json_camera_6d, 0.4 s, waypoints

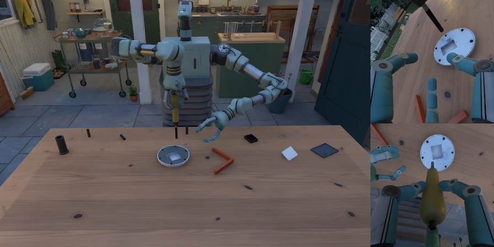R -45 -81 1128, 2 85 53, -97 -12 22, 23, tips 0 -19 145, 18 10 145, -17 9 145. L 77 45 1215, -81 54 -22, -44 -30 85, 58, tips 0 37 147, 32 -18 146, -32 -18 147. Base. Camera 1545, -1 -86 -51
{"right": {"position": [-0.045, -0.081, 1.128], "rotation": [-0.251, 0.513, -0.821, -0.968, -0.119, 0.221], "gripper": 0.023, "thumb": [0.000, -0.019, 0.145], "index": [0.018, 0.010, 0.145], "middle": [-0.017, 0.009, 0.145]}, "left": {"position": [0.077, 0.045, 1.215], "rotation": [-0.394, -0.785, -0.478, -0.435, -0.299, 0.849], "gripper": 0.058, "thumb": [0.000, 0.037, 0.147], "index": [0.032, -0.018, 0.146], "middle": [-0.032, -0.018, 0.147]}, "base": [0.000, 0.000, 0.000]}

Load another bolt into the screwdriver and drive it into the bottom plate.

{"right": {"position": [-0.150, -0.105, 1.148], "rotation": [-0.251, 0.514, -0.820, -0.968, -0.119, 0.222], "gripper": 0.008, "thumb": [0.002, 0.010, 0.127], "index": [-0.014, -0.013, 0.118], "middle": [0.011, -0.007, 0.126]}, "left": {"position": [0.095, 0.042, 1.230], "rotation": [-0.746, -0.462, -0.479, -0.405, -0.256, 0.878], "gripper": 0.045, "thumb": [0.000, 0.030, 0.147], "index": [0.027, -0.015, 0.146], "middle": [-0.027, -0.015, 0.146]}, "base": [0.000, 0.000, 0.000]}
